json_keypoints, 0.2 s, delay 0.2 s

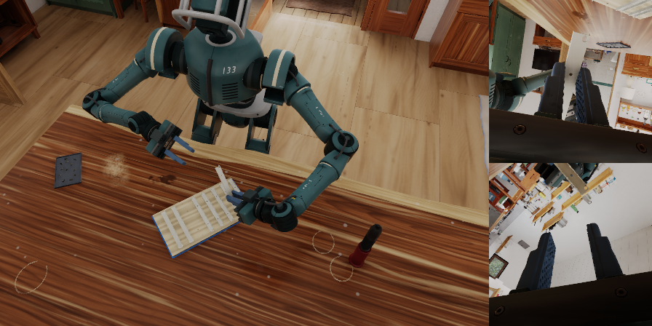R 426 32 266, 37 93 0, -81 32 49, 34. L 460 188 168, -34 -83 -45, 92 -40 3, 13. Base. Camera 978 407 1072, -57 -20 -80, -32 95 -1
{"right": {"points": [381.5, -79.9, 266.8, 447.9, 22.7, 253.1, 404.0, 40.3, 279.8]}, "left": {"points": [500.8, 287.3, 222.3, 475.5, 181.7, 168.6, 444.9, 194.9, 167.4]}, "base": [0.0, 0.0, 0.000]}

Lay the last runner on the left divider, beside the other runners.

{"right": {"points": [383.1, -76.7, 267.9, 449.6, 25.9, 254.2, 405.8, 43.5, 280.9]}, "left": {"points": [487.9, 238.7, 218.0, 454.3, 124.0, 201.1, 430.8, 132.4, 212.2]}, "base": [0.0, -0.1, 0.000]}
